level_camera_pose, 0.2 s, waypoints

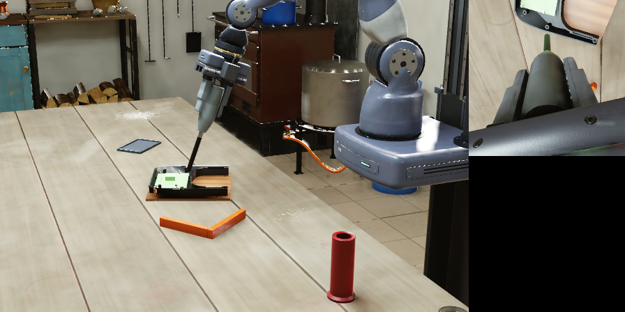R -59 394 1594, -33 94 -13, 83 35 44, 37. Base. Camera 604, 0 30 95, 100 1 0
R485598648467594487583535544037 B500500500

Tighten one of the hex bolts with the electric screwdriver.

R482601655465593487586537536027
